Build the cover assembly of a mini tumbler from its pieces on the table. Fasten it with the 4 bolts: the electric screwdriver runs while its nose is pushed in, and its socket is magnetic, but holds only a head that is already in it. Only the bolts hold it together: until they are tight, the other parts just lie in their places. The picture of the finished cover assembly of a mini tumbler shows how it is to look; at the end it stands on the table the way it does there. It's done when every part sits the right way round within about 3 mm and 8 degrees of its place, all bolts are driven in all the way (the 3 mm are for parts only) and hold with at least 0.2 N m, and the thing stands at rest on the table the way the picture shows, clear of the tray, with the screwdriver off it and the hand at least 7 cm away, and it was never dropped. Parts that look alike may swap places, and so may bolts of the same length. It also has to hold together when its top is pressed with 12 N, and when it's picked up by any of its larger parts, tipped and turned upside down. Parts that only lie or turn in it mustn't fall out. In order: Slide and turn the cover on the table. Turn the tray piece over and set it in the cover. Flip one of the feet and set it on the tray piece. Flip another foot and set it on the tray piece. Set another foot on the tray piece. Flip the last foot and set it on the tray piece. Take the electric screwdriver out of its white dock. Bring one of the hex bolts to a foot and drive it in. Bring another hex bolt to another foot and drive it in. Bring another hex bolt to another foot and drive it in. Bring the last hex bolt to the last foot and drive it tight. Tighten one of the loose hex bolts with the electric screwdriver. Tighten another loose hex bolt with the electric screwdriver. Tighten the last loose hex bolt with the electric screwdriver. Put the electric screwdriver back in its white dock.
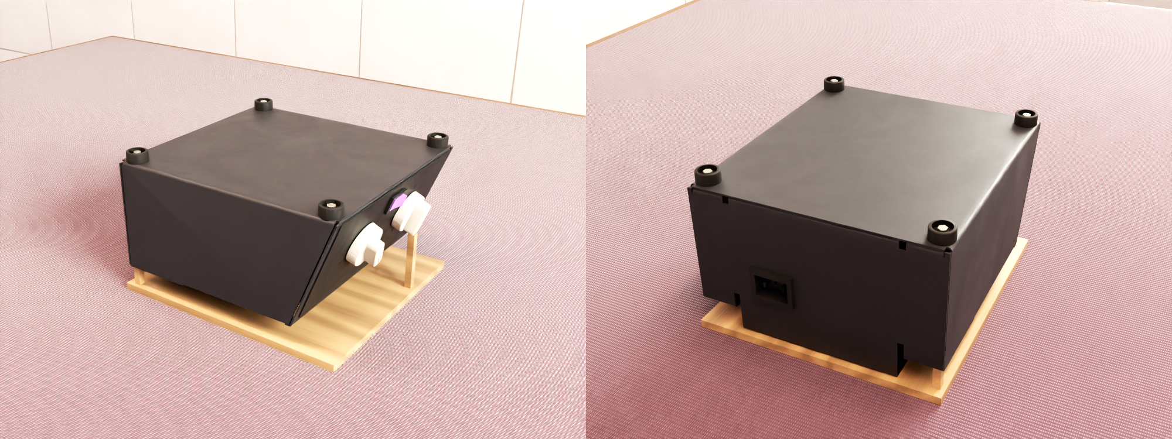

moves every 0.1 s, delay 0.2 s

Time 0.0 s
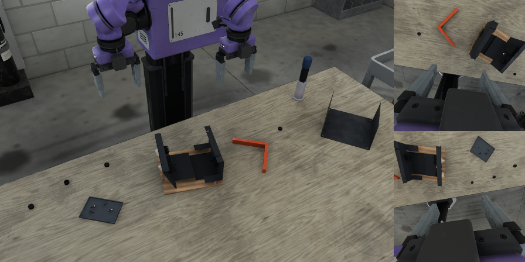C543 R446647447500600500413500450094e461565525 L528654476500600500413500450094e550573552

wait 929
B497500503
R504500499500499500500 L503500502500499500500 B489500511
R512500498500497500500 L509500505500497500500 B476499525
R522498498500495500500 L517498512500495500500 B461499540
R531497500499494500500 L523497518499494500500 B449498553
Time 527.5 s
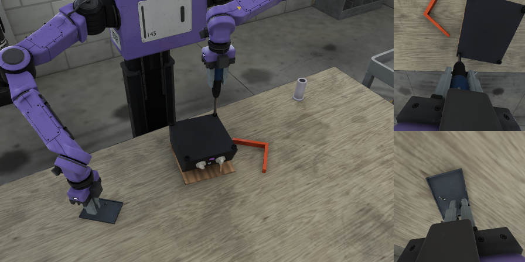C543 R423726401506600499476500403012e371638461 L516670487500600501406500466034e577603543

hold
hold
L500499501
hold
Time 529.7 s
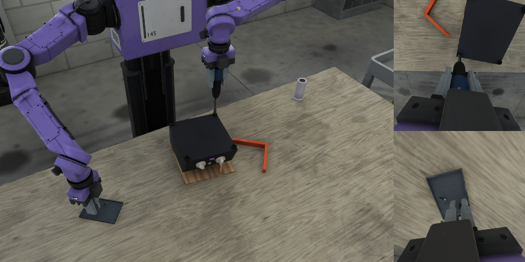C543 R423726401506600499476500403012e371638461 L516670487500600500406500466034e577603544

L502503500
hold
L502503501
hold
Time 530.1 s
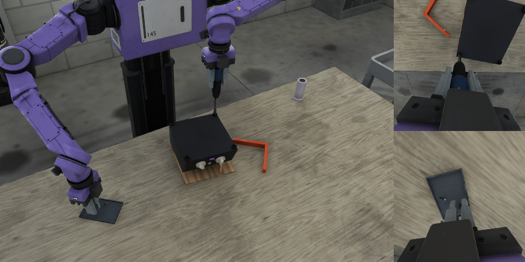C543 R423726401506600499476500403012e371638461 L516670487500600500406500466034e577603544

L501504502
L500504501
L499503500
hold
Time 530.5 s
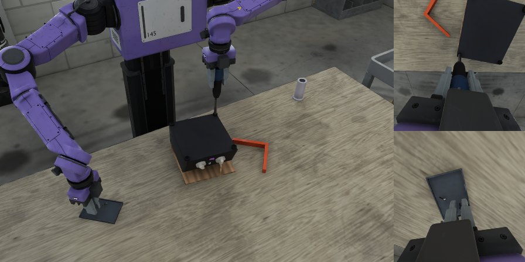C543 R423726401506600499476500403012e371638461 L516670487500600500406500466034e577603544

L499503499
hold
L500503499
hold
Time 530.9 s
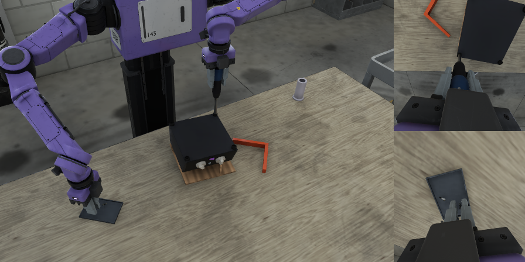C543 R423726401506600499476500403012e371638461 L516670487500600500406500466034e577603543

L501502500
hold
L500500501
L500498501
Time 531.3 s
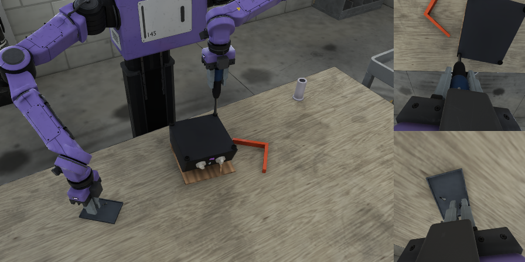C543 R423726401506600499476500403012e371638461 L516671487500600501406500466034e577603543

hold
L500499500
hold
hold
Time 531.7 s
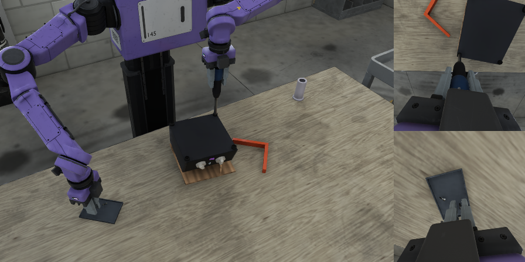C543 R423726400506600499476500403012e371638461 L516670487500600500406500466034e577603544

hold
hold
hold
hold
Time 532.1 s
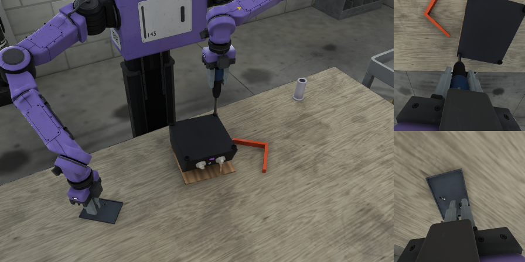C543 R423726400506600499476500403012e371638461 L516670487500600501406500466034e577603544

hold
hold
hold
hold
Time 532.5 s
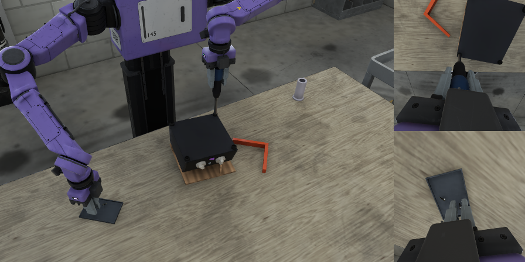C543 R423726400506600499476500403012e371638461 L516670487500600501406500466034e577603544

L500497500
L500495501e502501500
Re500503501 L500489500
L500483500
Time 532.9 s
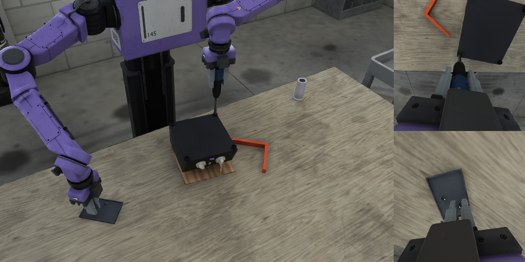C543 R423726400506600499476500403012e371638461 L516670487500600501406500466034e577603544

L500481499
L500482499
L500488499
L500493499
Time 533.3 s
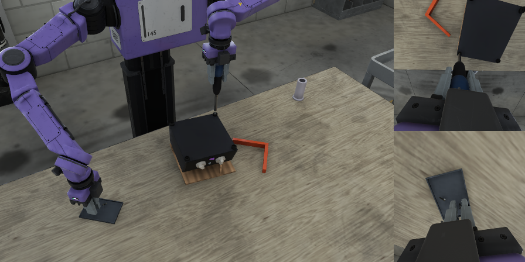C543 R423726400506600499476500403012e371639462 L516666487500600500406500466034e577601544

hold
hold
L500499500
hold
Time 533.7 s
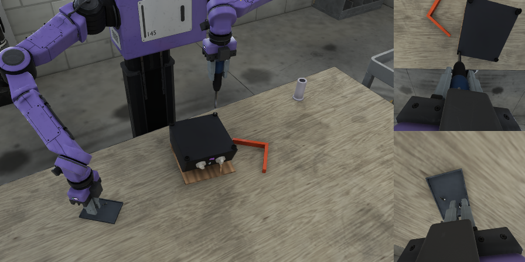C543 R423726400506600499476500403012e371639462 L516663487500600501406500466034e577599545

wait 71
R500501500
R500503500
R500505500
R500506501
R500507501
R500507501
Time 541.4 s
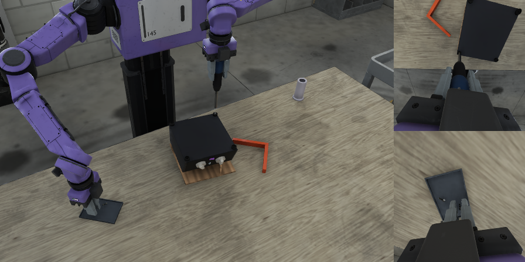C543 R423727400506600499476500403012e371639461 L516663487500600501406500466034e577599545

R500507501
R500506501
R500505500
R500504500
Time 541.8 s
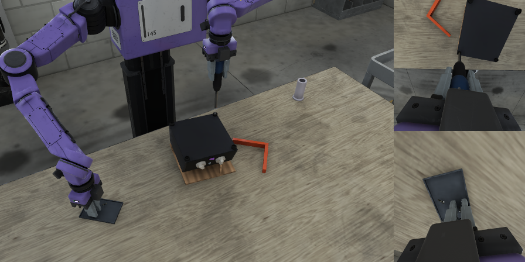C543 R423729401506600499476500403012e372640461 L516663487500600501406500466034e577599545

R500503500
R500503500
R500503500
R500500500
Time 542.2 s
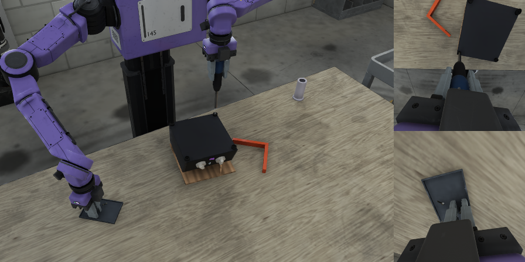C543 R423731401506600499476500403012e372640461 L516663487500600501406500466034e577599545

hold
hold
hold
hold
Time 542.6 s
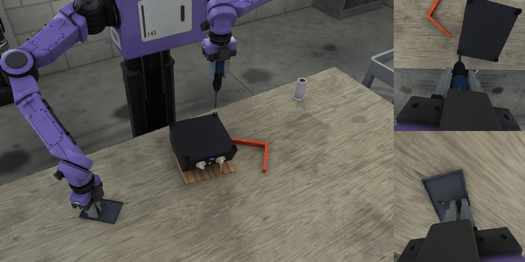C543 R423731401506600499476500403012e372640461 L516663487500600501406500466034e577599545

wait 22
R500500500500500500496
hold
hold
R500500500500500500497
hold
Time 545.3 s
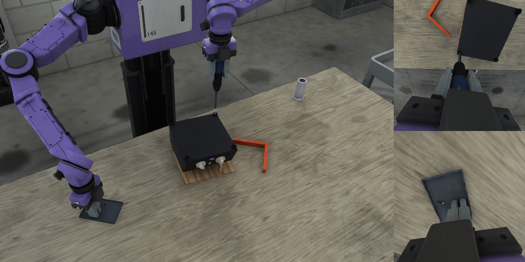C543 R423731401506600499476500403005e372640461 L516663487500600501406500466034e577599545

hold
hold
hold
hold
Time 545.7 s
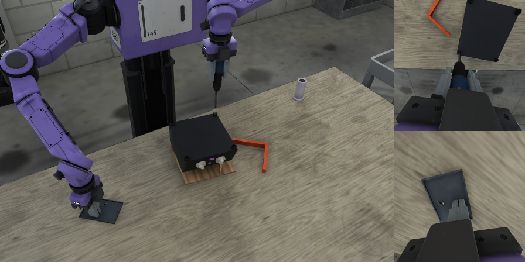C543 R423731400506600499476500403001e372640461 L516663487500600501406500466034e577599545

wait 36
R500499501 L498499499
R499498501 L495498495
R500495501 L490496488
R500491500 L484492479
R503486503501503502500 L478489469e476496473
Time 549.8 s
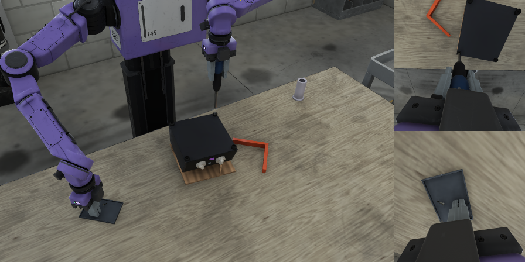C543 R423730401506600499476500403002e372640461 L516663486500600501406500466034e576599544

R507481507503508506500 L472488461
R514475514505516511500 L469489456
R523471522508524516500 L468489454e460500464
R531467530512532520500 L470489455
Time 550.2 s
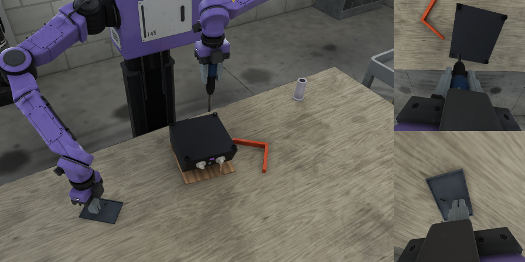C543 R423726402503600499473500404002e372639461 L509660477500600501406500466034e569598535

R537466538516538522500 L472490460
R541466542519541522500e550490477 L477491468
R544468544522542521500 L483494477e475504485
R546471544525542518500 L489495486
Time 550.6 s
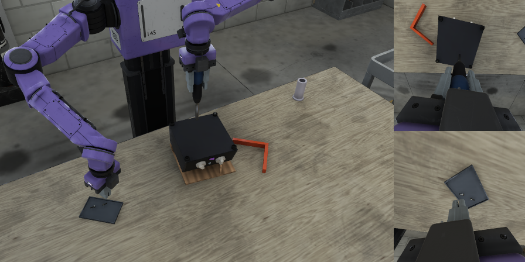C543 R432716411485598513442502419002e381635455 L498656461500600502406500466034e554598523

R548474543528542515500
R550475542529542511500 L499497497
R552478542530543507500
R553481542531543503500
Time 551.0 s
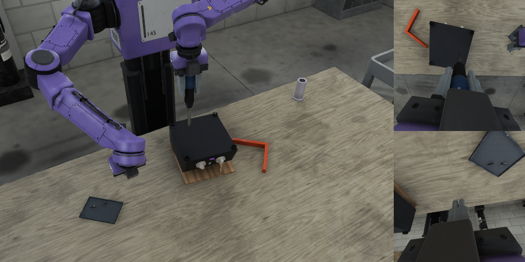C543 R447706426479585548409502458002e397633450 L494655455500600501406500466034e548599519

R553484540531543499500e496514502
R553486538531543495500
R553489536529542492500
R551491532526540490500
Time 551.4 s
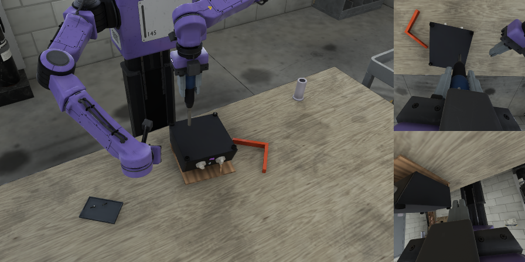C543 R465699440507561579400502507002e404633449 L494655454500600501406500466034e547599519

R547495527521534490500e474521510
R541497521516526491500
R533498515510517494500
R524499509506510496500
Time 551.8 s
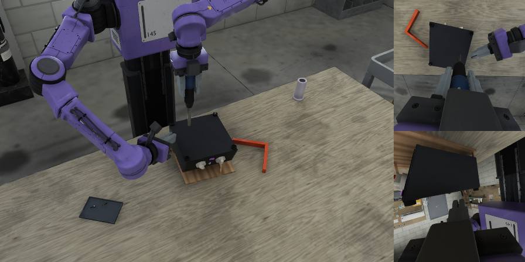C543 R483696452549532581414501552002e395640451 L494655454500600501406500466034e547599519

R516499505
R509500503
hold
hold
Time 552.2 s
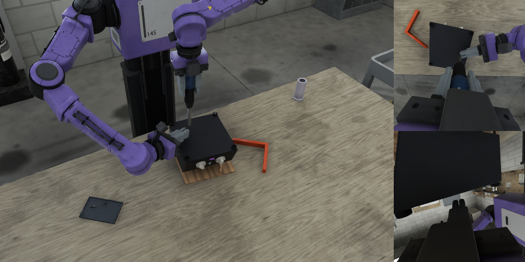C543 R492696456563522575423500564002e394644452 L494655454500600501406500466034e547599519

hold
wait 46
L500500501500506500500
L499501502500515500500
L498503504500528500500e505511498
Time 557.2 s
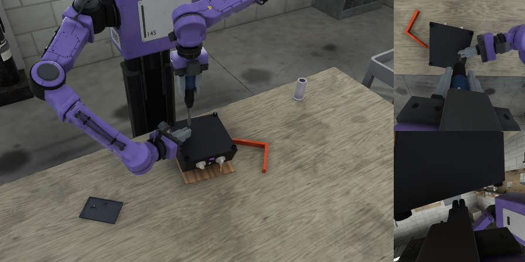C543 R493696457563521575424500565002e394644452 L494655454500600501406500466034e547599519

L498504506500540500500
L498506506500542500500e508520496
L499507505500536500500
L499507504500523500500
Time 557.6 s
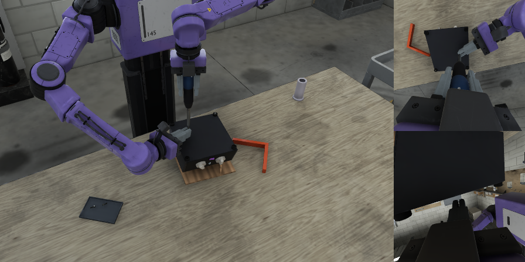C543 R493696457563521575424500565002e394644452 L493656456500600501400500500034e549602519

L499505502
L499503501
L500503499
L501502500500498500500
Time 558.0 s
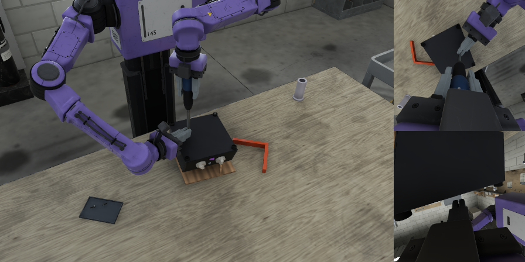C543 R493696457563521575424500565002e394644452 L493659457500600501404500527034e551606518

L502501501500496500500
L501500502500494500500
L500501503500493500500
L499501502500493499500
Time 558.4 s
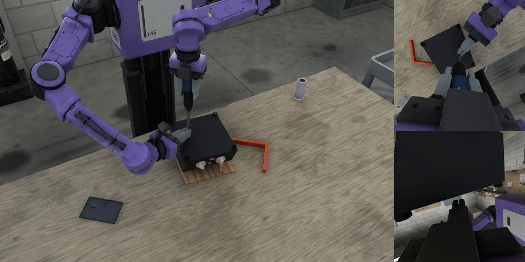C543 R493696457563522575424500565002e394644452 L493659457500600501403500524034e551607518

L498500502500493499500
L498500500500493500500
L499500499500493500500e498501499
L500500499500493500500
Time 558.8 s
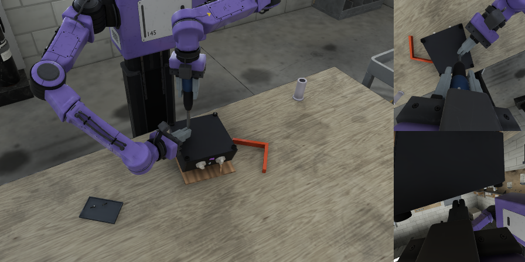C543 R493696457563522575424500564001e395644452 L493659457500600500401500516034e551605518

L501500499500493501500
L502499500500493501500
L502500501500492500500
L501500501500497500500
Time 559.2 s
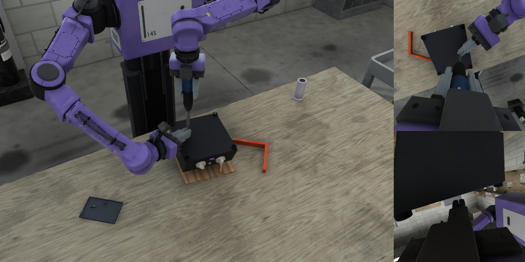C543 R493696457563522575424500565001e394644452 L493659457500600501400500508034e550605518

L500500502500504499500
L499500501500510500500
L498500501500513499500
L498500500500513500500
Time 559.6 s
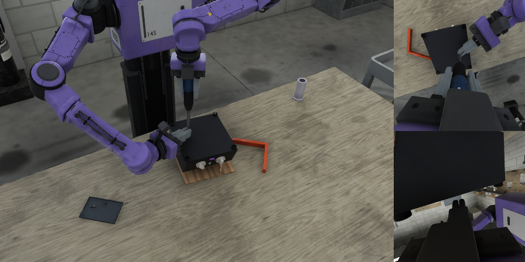C543 R493696457563522575424500565002e394644452 L493659457500600500400500506034e551604518

L499500500500514500500e500508497
L500500500500514501500
L500500500500514501500
L501500500500513501500
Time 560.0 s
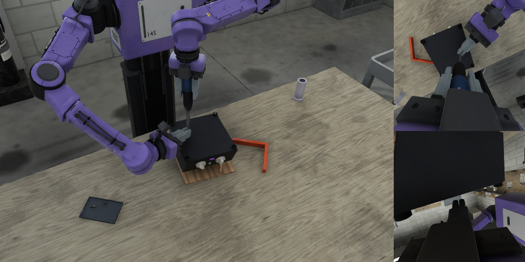C543 R493696457563522575424500565001e394644452 L493659457501600500402501522034e550605518

L501500501500513500500
L500500501500513500500
L500500501500513500500e502508499
L500501501500508500500
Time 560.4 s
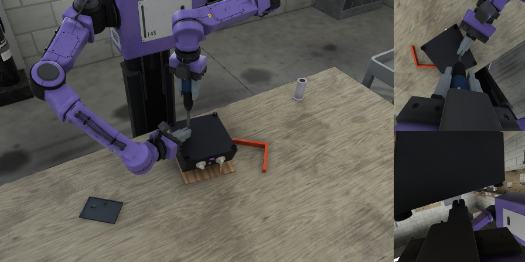C543 R493696457563522575424500565001e394644452 L493659457500600500407500538034e551608518

R500499500 L500501501500499500500
L500501500500493500500
L499500500
hold
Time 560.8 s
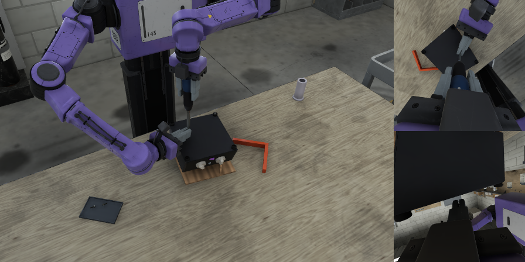C543 R493696457563522575424500565001e394644452 L493660457500600500410500544034e551609517

hold
L500500501
hold
hold
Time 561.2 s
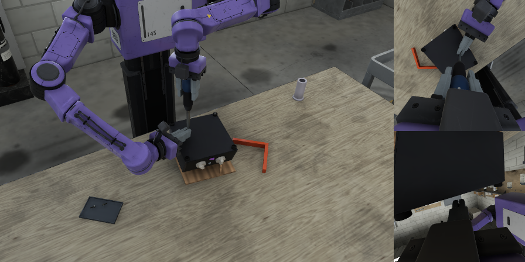C543 R493696457563522575424500565001e394644452 L493660457500600500408500540034e551609517

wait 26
L500498500
hold
L499498500
L499499500
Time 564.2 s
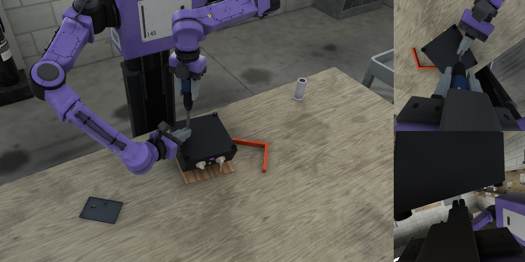C543 R493696457563521575424500565002e394644452 L493659457500600500408500540034e551608517

L500499500500499500500
L501499501
L502499502500498500500
L501499502500498500500
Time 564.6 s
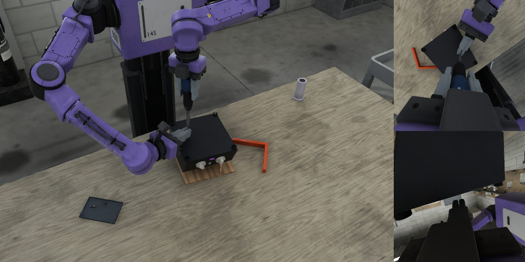C543 R493696457563521575424500565002e394644452 L493659457500600500408500540034e551608517

L500499502500497500500
L499499502
L498499501501497500500
L498499500
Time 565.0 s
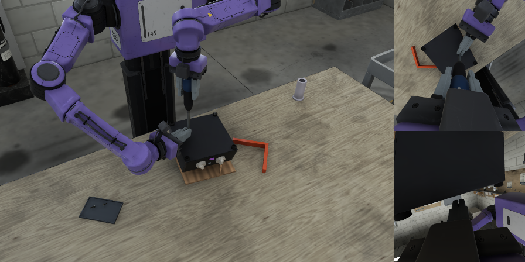C543 R493696457563521575424500565002e394644452 L493659457500600500407500537034e551608518

L499499498501497500500
L500499498
L502499499499497500500
L502499500499496500500
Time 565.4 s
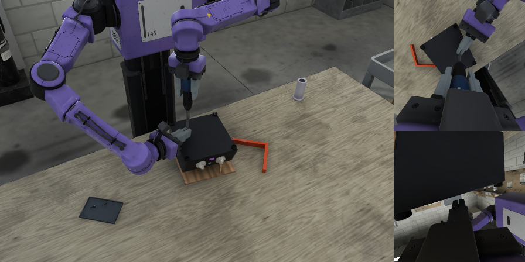C543 R493696457563521575424500565002e394644452 L493659457500600501406500534034e551607517

L502499501500492500500
L501499502500487500500e501498501
L500500502500483500500
L498500502500482500500
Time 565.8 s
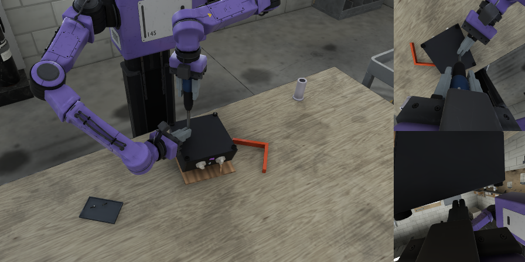C543 R493696457563521575424500565002e394644452 L493659457500600501404500528034e551607518

L499500501500482500500
L499500500501482500500
L499499499501482500500
L500500499500482500500e497495500
